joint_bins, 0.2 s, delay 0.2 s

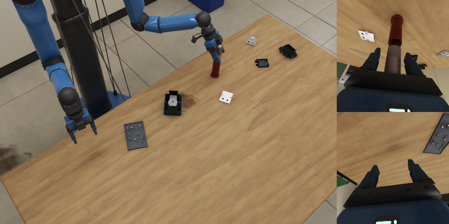R joints 12 -3 117 0 -102 -2, 444 -291 159, 21 -3 -98, 18 98 0, 80. L joints 38 3 105 3 -81 -7, 463 493 153, 41 23 -88, -50 87 0, 66. Torso joints 742. Base. Camera 1246 -477 1359, -45 37 -81, 63 77 -1

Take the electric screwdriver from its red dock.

128 128 128 128 128 128 218 128 128 129 128 128 128 42 128 128 128 128
